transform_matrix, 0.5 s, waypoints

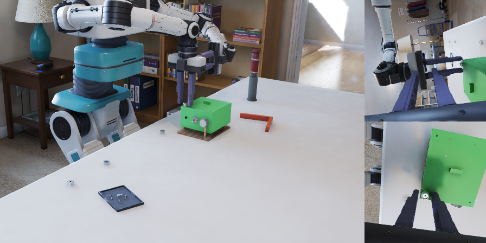R 425 -50 119, 0 0 -100, 100 0 0, 30. L 400 75 230, 0 -100 0, 0 0 -100, 30. Camera 1226 -1449 615, -47 81 -34, 86 51 3
right matrix: -0.004 1.000 -0.001 0.425 1.000 0.004 0.003 -0.050 0.003 -0.001 -1.000 0.119; gripper: 0.030
left matrix: -1.000 0.001 -0.004 0.400 0.004 0.000 -1.000 0.075 -0.001 -1.000 0.000 0.230; gripper: 0.030

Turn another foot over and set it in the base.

right matrix: 0.003 1.000 -0.001 0.420 1.000 -0.003 0.004 -0.054 0.004 -0.001 -1.000 0.131; gripper: 0.034
left matrix: -1.000 0.003 -0.003 0.399 0.003 0.001 -1.000 0.074 -0.003 -1.000 -0.001 0.230
